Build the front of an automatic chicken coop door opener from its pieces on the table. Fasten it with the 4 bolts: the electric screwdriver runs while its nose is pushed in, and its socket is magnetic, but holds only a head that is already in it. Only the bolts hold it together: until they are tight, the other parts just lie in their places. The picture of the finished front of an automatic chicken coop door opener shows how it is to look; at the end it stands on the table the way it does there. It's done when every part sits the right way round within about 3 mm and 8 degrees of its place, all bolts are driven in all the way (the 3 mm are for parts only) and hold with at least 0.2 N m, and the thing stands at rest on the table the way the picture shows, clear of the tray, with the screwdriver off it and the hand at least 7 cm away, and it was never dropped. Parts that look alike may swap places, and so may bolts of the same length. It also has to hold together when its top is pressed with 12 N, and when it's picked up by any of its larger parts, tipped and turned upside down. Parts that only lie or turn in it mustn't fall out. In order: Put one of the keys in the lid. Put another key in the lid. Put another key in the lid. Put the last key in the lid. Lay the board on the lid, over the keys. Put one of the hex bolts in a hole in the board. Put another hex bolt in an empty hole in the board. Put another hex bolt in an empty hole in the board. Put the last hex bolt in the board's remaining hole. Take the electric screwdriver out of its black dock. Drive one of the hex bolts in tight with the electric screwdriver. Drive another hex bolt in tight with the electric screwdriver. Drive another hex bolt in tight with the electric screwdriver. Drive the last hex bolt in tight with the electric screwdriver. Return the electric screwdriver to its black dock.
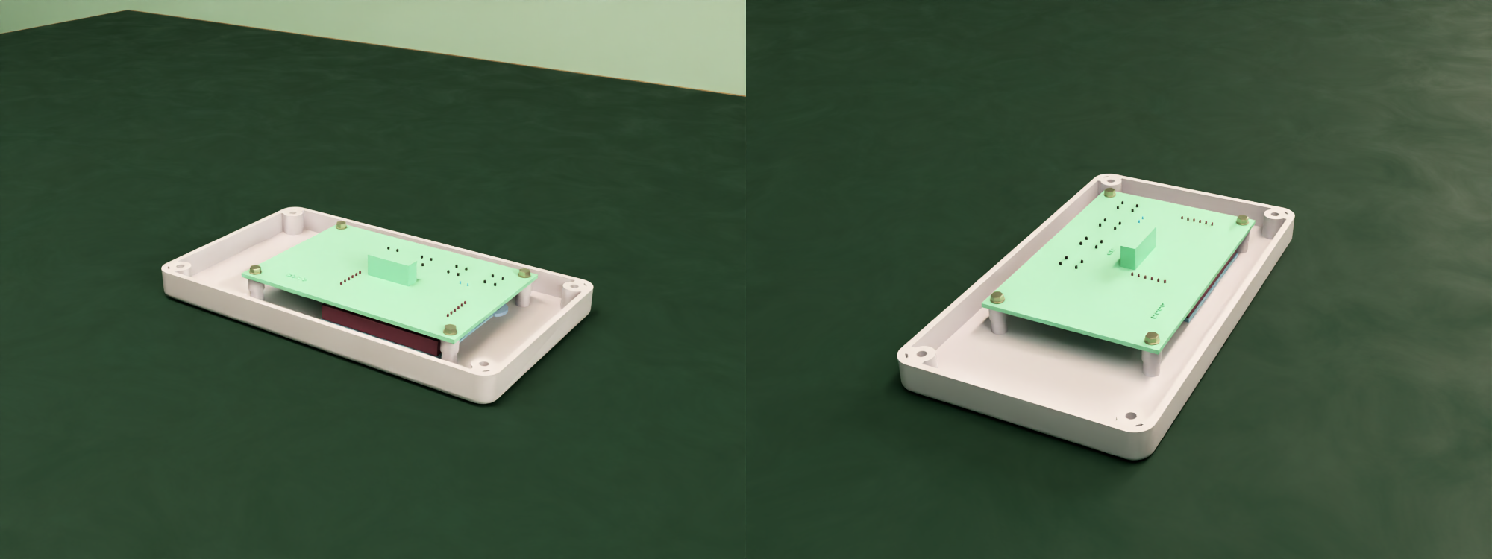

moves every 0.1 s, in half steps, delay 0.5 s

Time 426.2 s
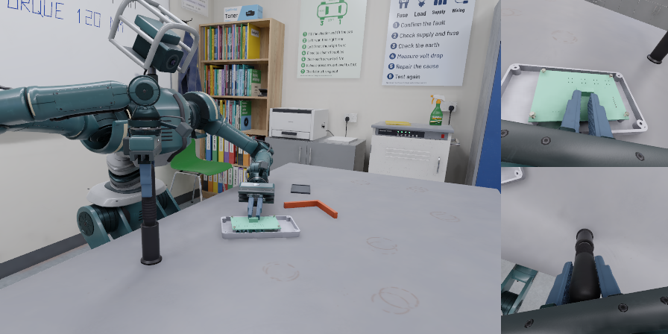C513 R446557425500600501512501401031e374514406 L505588477493542410400501509012e515563601

Le462552498
hold
hold
hold
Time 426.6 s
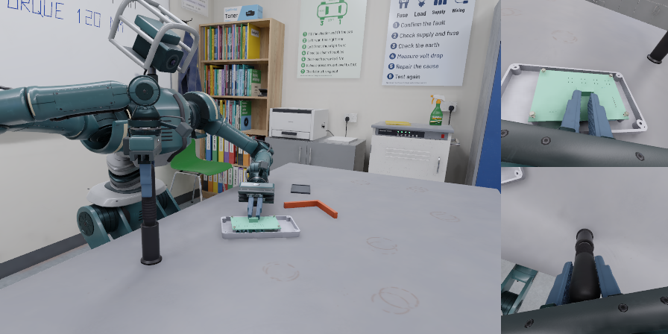C513 R446557425500600501512501401031e374514406 L505588477493543410400501509012e515564601

hold
hold
hold
L500506500
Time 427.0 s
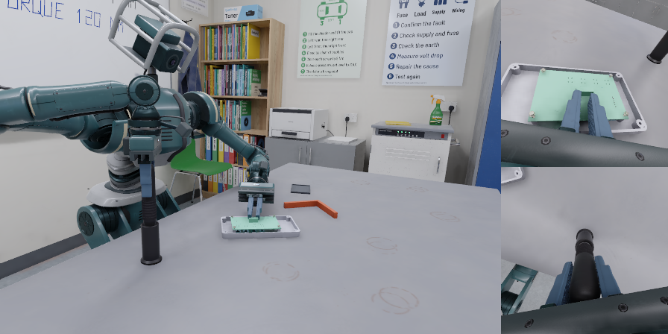C513 R446557425500600501512501401031e374514406 L505588477492543410400501509012e510570601

hold
L500508500
hold
L500506502
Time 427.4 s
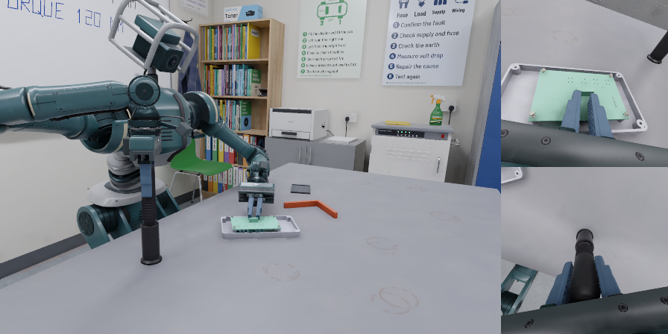C513 R446557425500600501512501401031e374514406 L505588477493543410400501509012e510570601

hold
hold
L502508500
hold
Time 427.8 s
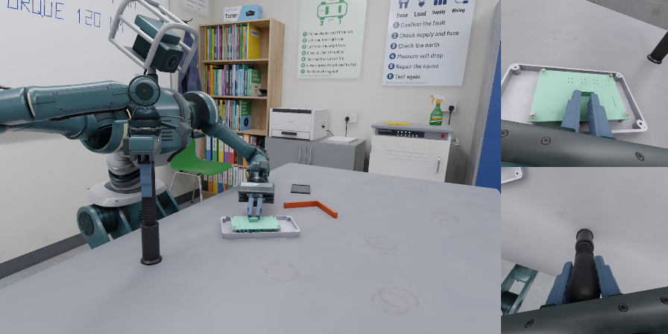C513 R446557425500600501512501401031e374514406 L505588476493543410400501509012e510570601

hold
L500506502
hold
L500508500
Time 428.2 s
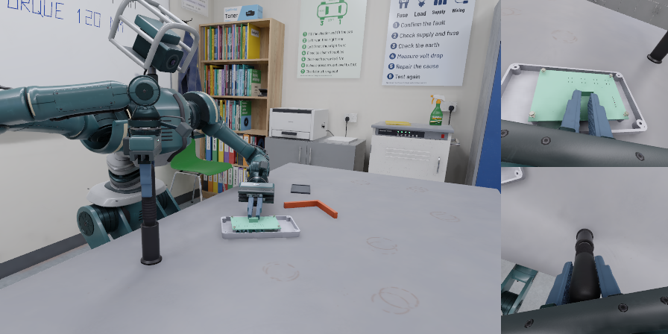C513 R446557425500600501512501401031e374514406 L505588477493543410400501509012e510570601

hold
hold
L500506502
L500508502
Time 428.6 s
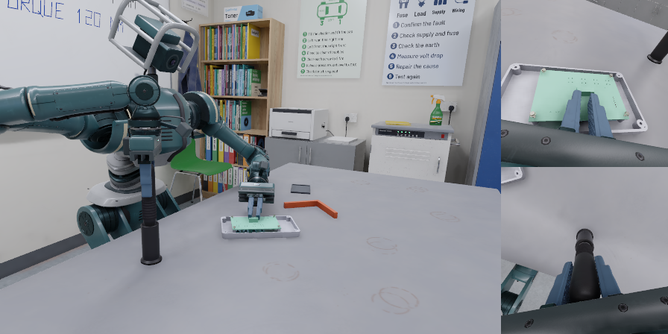C513 R446557425500600501512501401031e374514406 L505588477493543410400501509012e510570601

hold
hold
hold
hold
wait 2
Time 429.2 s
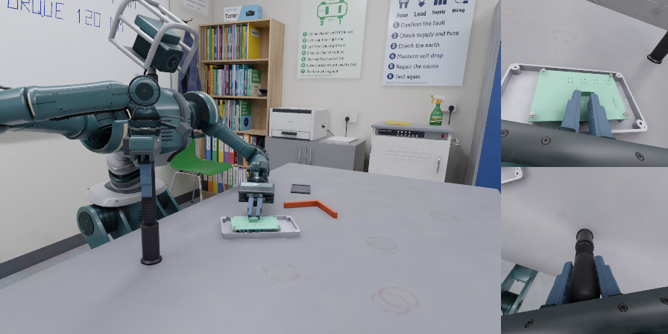C513 R446557425500600501512501401031e374514406 L505588477493543410400501509012e510570601

hold
hold
R500496500
R500482500
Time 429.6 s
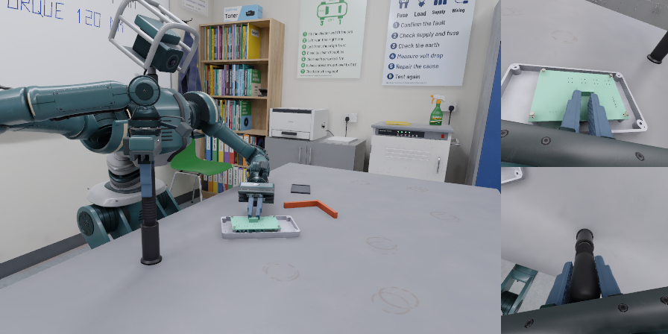C513 R446557425500600501512501401031e374514406 L505588477493543410400501509012e510570601

R500462500
R502440500
R502426500e512470503
R502422500
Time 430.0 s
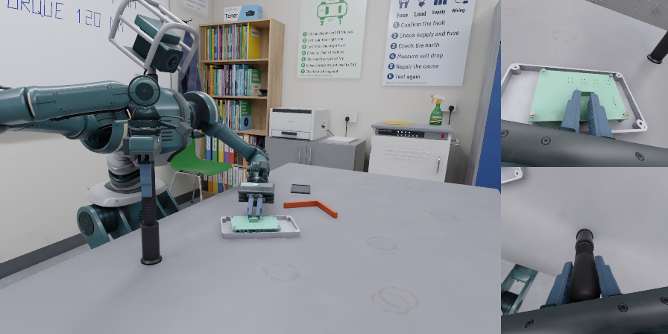C513 R446557425500600501512501401031e374514406 L505588477493543410400501509012e510570601

R502426500
R510436505 L500506502
R522448516
R547470535
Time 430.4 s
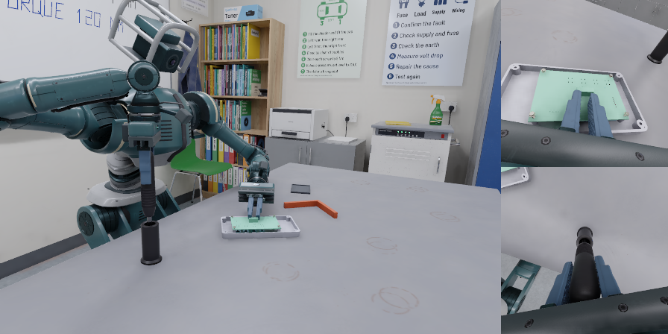C513 R446548425499600501512501401031e375512406 L505588477493543410400501509012e510570601

R569488551e568444507
R579500556 L502508500
R580502559
R582504559
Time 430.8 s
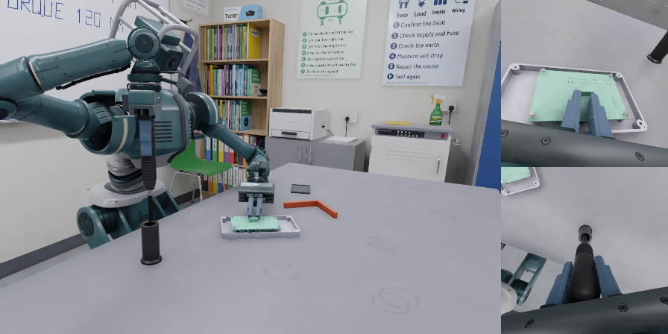C513 R448532426499600501512501401031e380503407 L505588477493543410400501509012e510571601

R584506563
R584510567e589466531 L500506502
R580514566
R578514566
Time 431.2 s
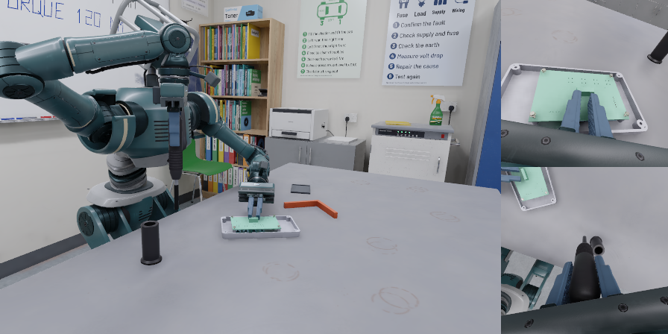C513 R462531436499600500512500401031e392494408 L505588477493543410400501509012e510570601

R578514566 L500508500
R578512564e583486551
R578512564500500500500 L500506502
R580514564
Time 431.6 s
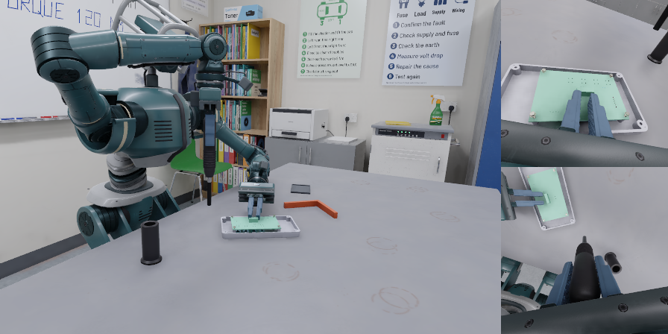C513 R479533449499600500512501401031e411487413 L505588477493543410400501509012e510570601

R580518562 L500508502
R576518562
R569518557
R554520546
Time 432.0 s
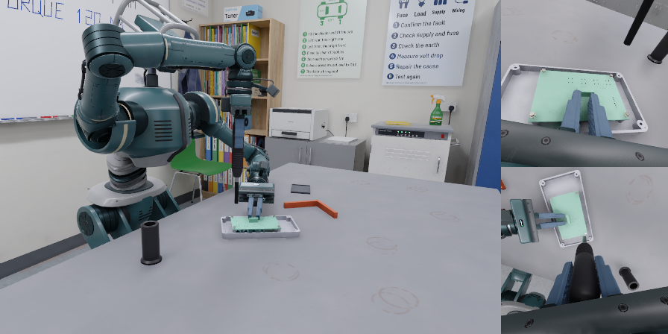C513 R495536463498600500512501401031e430483423 L505588476493543410400501509012e510570601

R537526530
R521534514 L500506500
R508540505
R502532500
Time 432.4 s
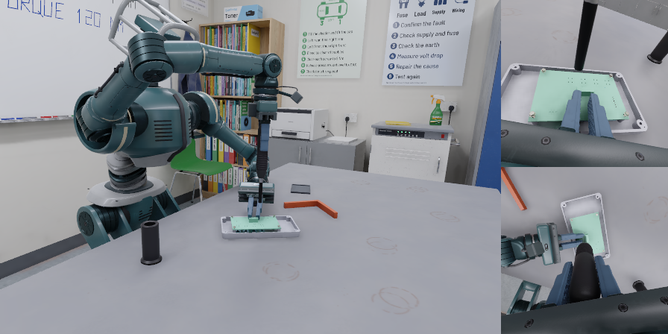C513 R512540477498600500512501401031e447484436 L505588477493543410400501509012e510570601

R500520500
R500510500
hold
hold
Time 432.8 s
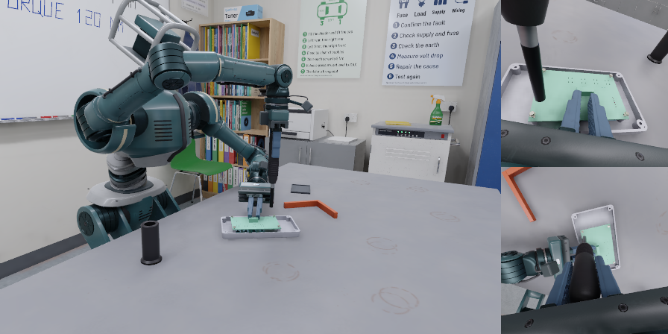C513 R519546483498600500512501401031e455488443 L505588477493543410400501509012e510570601

hold
hold
hold
hold
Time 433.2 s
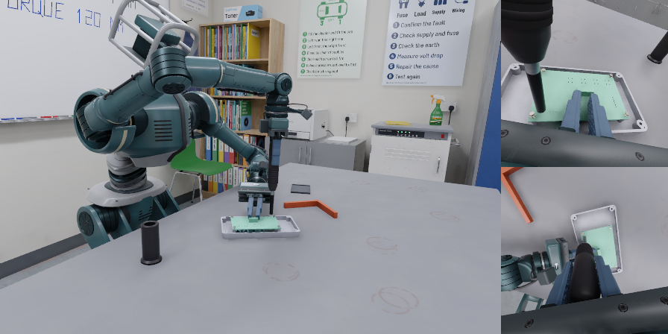C513 R519550483499600500512501401031e456491442 L505588477493543410400501509012e510570601

hold
hold
hold
hold
